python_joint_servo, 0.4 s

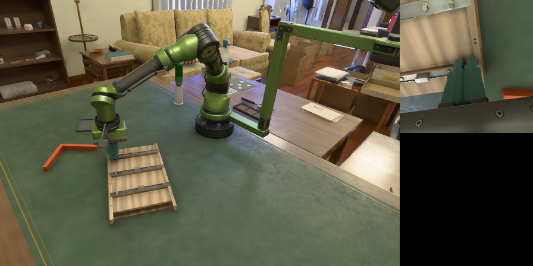R joints -33 47 -48 92 10 69 74, 451 -30 816, -7 -15 -99, 91 -43 0, 5. Camera 721 629 1331, -60 -60 -53, -73 69 5
arm.servo_j([-0.577, 0.824, -0.843, 1.614, 0.169, 1.210, 1.294])
arm.gripper.move(0.005)

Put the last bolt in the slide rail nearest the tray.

arm.servo_j([-0.576, 0.834, -0.837, 1.613, 0.178, 1.200, 1.298])
arm.gripper.move(0.000)
